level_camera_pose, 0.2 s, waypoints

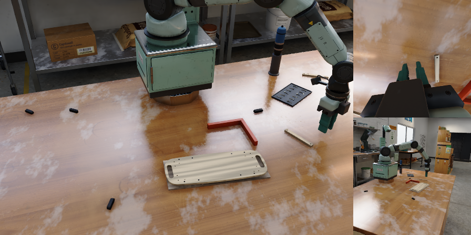R 501 736 952, -1 100 0, -79 -1 -62, 22. Camera 1541, 0 59 81, 100 0 0
R625684488499600500421499438022

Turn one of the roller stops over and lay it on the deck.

R617685487499600500421499438029
